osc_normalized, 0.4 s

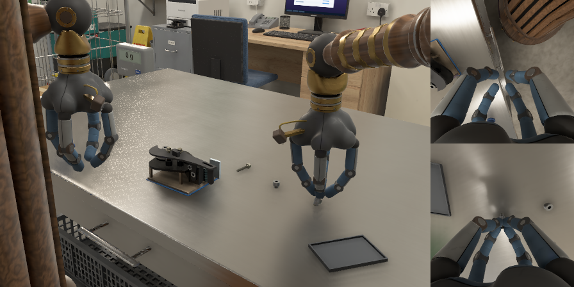R 484 -468 39, 3 -4 -100, 99 -15 4, 8, tips 0 -10 178, 11 2 179, 1 18 178, -17 -1 178. L 404 16 108, 0 0 -100, -100 3 0, 29, tips 0 24 179, 24 0 179, 0 -24 179, -23 1 179. Base. Camera -404 -375 488, 92 14 -37, 15 -99 1

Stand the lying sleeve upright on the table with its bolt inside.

[-0.025, 0.043, 0.000, -0.288, -0.174, -0.185, 0.96, 0.000, 0.000, 0.000, 0.000, 0.000, 0.000, 0.000, 0.000, 0.000, 0.000, 0.000, 0.000, 0.000, 0.000, 0.000, 0.000, 0.000, 0.000, 0.71, 0.000, 0.000, 0.000, 0.000, 0.000, 0.000, 0.000, 0.000, 0.000, 0.000, 0.000, 0.000, 0.000, 0.000, 0.000]
